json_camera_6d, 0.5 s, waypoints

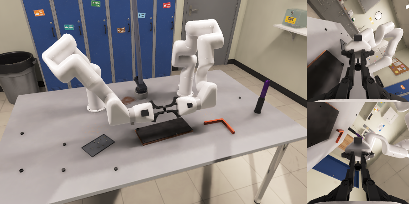R 39 44 1160, 95 -15 28, -16 -99 2, 16. L 87 36 1174, -95 16 -27, -17 -99 2, 16. Camera 816, 2 -84 -54
{"right": {"position": [0.039, 0.044, 1.160], "rotation": [-0.272, 0.060, 0.961, -0.164, -0.986, 0.016], "gripper": 0.016}, "left": {"position": [0.087, 0.036, 1.174], "rotation": [0.267, -0.061, -0.962, -0.166, -0.986, 0.016], "gripper": 0.016}}

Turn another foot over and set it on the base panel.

{"right": {"position": [0.039, 0.043, 1.161], "rotation": [-0.273, 0.061, 0.960, -0.165, -0.986, 0.015], "gripper": 0.009}, "left": {"position": [0.085, 0.036, 1.174], "rotation": [0.266, -0.061, -0.962, -0.164, -0.986, 0.017], "gripper": 0.026}}
